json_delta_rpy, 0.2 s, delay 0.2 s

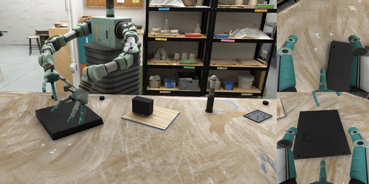R 611 180 133, 21 76 -62, 76 -53 -39, 142, tips 0 -82 147, 71 41 147, -71 41 147. L 722 481 119, 64 0 -77, 38 -87 32, 142, tips 0 82 147, 71 -41 147, -71 -41 147. Base. Camera 1211 1365 641, -69 -62 -38, -67 74 1

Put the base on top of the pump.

{"right": {"position": {"x": -0.1, "y": 0.2, "z": -12.6}}, "left": {"position": {"x": 0.1, "y": -0.4, "z": -12.3}}}
